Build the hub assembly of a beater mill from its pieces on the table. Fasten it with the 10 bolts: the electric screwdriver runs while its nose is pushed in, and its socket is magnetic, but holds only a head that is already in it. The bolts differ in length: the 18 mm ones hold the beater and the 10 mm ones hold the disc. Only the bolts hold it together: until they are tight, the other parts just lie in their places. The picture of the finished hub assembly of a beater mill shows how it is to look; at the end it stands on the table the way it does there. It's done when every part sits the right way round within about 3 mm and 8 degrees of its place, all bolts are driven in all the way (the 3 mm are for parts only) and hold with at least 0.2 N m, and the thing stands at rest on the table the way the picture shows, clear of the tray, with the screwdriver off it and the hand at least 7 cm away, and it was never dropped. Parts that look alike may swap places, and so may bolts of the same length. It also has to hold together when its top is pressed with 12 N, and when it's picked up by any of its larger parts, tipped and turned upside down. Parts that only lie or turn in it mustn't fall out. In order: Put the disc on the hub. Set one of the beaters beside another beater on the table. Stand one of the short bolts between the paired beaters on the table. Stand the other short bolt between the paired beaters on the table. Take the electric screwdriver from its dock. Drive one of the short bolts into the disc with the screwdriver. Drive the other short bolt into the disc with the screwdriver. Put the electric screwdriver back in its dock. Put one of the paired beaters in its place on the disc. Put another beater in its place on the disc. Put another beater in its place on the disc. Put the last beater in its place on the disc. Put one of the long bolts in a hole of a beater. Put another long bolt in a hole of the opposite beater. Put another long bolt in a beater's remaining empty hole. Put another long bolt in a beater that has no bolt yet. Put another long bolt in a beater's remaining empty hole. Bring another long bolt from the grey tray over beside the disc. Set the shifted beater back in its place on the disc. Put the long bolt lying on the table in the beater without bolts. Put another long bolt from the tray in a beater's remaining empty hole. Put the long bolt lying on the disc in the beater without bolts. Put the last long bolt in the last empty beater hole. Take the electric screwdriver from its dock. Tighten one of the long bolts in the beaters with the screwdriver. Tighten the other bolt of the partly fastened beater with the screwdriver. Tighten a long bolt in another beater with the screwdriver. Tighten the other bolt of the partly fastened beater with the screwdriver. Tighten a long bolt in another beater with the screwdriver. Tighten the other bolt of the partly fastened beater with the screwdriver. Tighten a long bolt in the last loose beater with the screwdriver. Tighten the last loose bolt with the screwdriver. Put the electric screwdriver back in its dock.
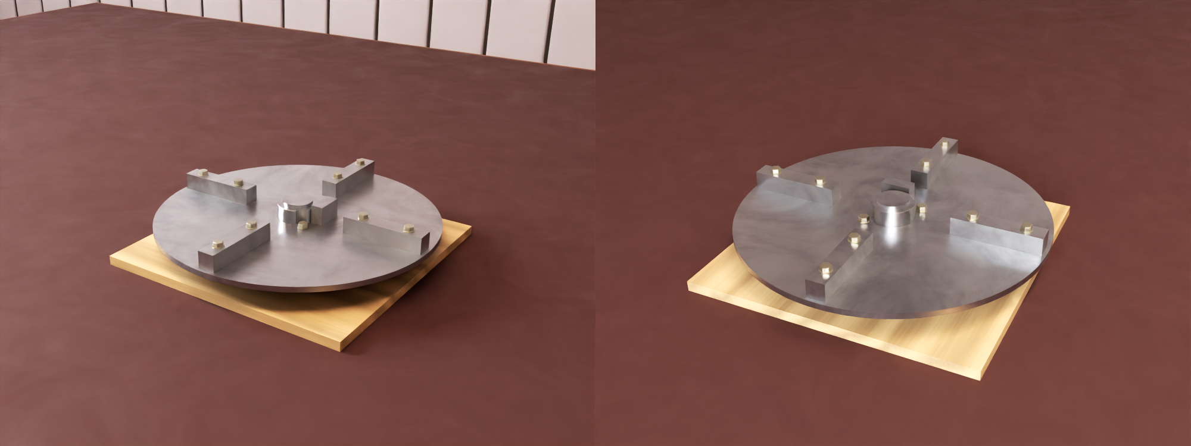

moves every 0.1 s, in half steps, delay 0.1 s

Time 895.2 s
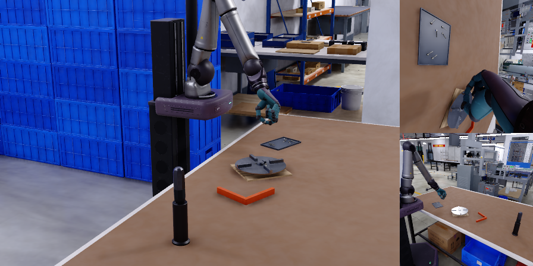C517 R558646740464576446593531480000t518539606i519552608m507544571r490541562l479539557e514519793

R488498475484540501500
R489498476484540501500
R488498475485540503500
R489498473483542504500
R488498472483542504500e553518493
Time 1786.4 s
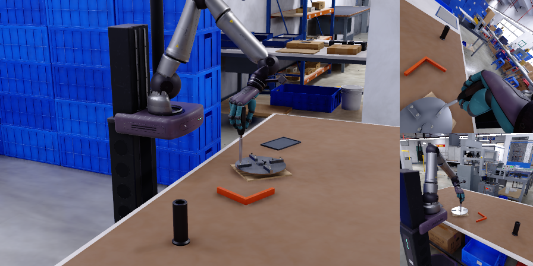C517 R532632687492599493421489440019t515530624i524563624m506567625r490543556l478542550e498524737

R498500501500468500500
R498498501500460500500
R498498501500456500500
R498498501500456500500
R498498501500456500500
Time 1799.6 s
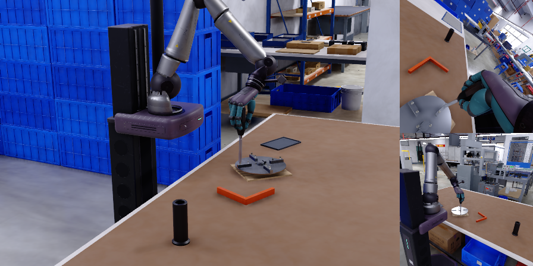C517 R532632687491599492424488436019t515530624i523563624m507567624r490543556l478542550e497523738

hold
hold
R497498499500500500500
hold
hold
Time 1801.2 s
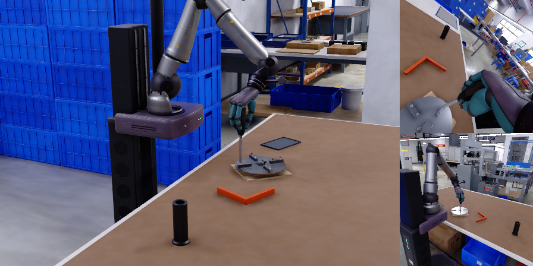C517 R532632687491599493421489439020t515530624i523563624m507567624r490543556l478542550e499524738

hold
hold
hold
hold
hold
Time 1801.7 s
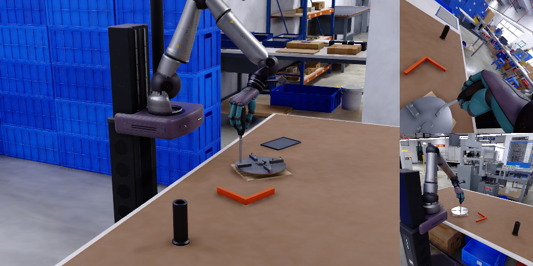C517 R532632687491599493421489439020t515530624i523563624m507567624r490543556l478542550e499524738

hold
hold
Rt503527489
hold
hold
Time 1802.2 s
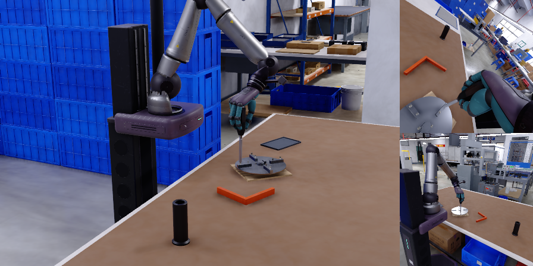C517 R532632687491599493421489439020t516530624i523563624m507567624r490543556l478542550e499524738

hold
hold
Rt501527489
hold
hold
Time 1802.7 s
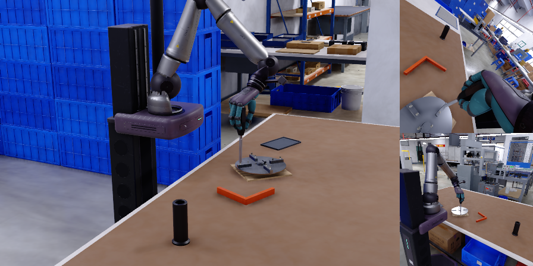C517 R532632687491599493421489439019t516530624i523564624m507567624r490543556l478542550e499524738

hold
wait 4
R496492498
R496486498
R493480497
R490480499
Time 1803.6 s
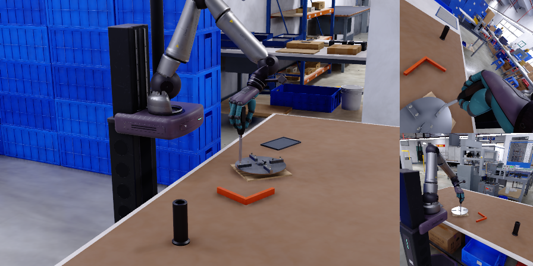C517 R532631687491599493421489439019t516530624i523564624m507567624r490543556l478542550e498524738

R490484499
hold
hold
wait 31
Rt501527489
hold
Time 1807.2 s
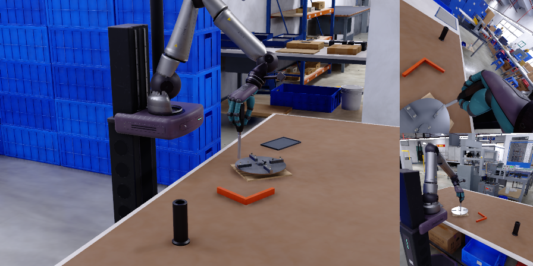C517 R531629687491599493421489439019t516530624i523564624m507567624r490543556l478542550e496523737

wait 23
R499498498
R502504499
R503510498
R504512499
R503510501
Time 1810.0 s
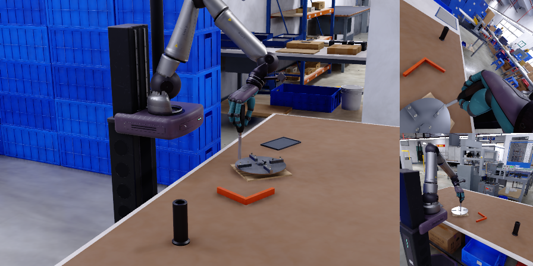C517 R532630687491599493421489439019t516530624i523564624m507567624r490543556l478542550e497523738

R500506500
R498504501500498500500
R497502499500486500500
R497500499500472500500
R497498499500462500500
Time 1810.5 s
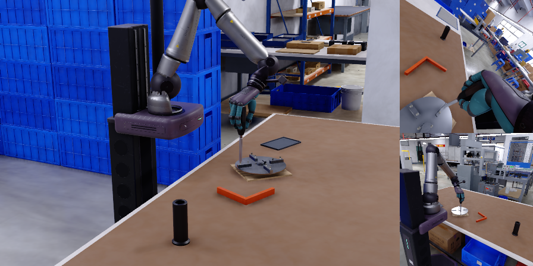C517 R532632687491599493423489438019t516530624i523564624m507567624r490543556l478542550e498524738

R497498502500458500500
R497500502500458500500
R496500501499456498500
R496498501499456498500
R496500501500458500500
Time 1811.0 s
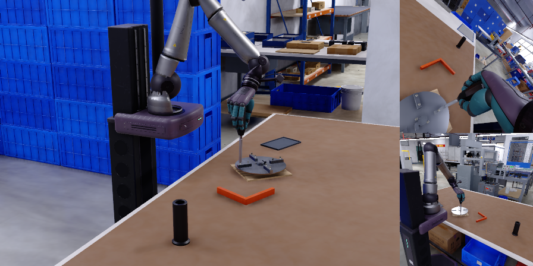C517 R532632687494599491446489417019t516530624i523564624m507567624r490543556l478542550e491521738

R496500501500458500500
R496500501500458500500
R496500501500456500500
R496500501500458500500
R497500499500470500500
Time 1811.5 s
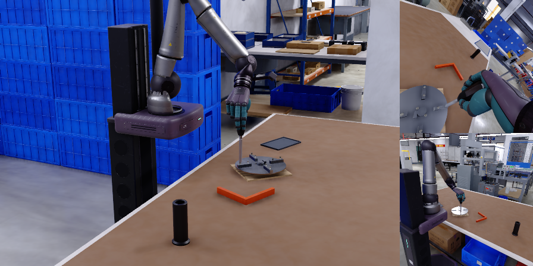C517 R532632688497599489476489404019t516530624i523564624m507567624r490543556l478542550e481518737

R497500499
hold
hold
hold
hold
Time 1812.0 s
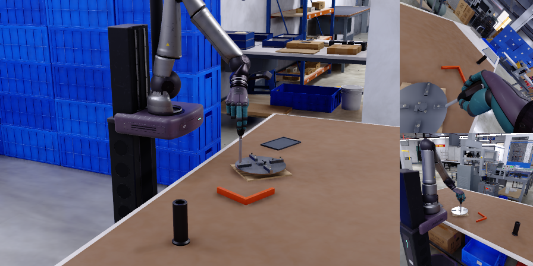C517 R532632688498599489489489401019t516530624i523563624m507567624r490543556l478542550e477517736

hold
hold
hold
hold
hold
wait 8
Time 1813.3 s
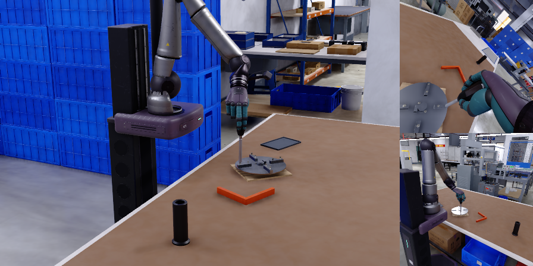C517 R532632688498599489489489401019t516530624i523564624m507567624r490543556l478542550e477517736

hold
hold
hold
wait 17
R499498498
R499492498
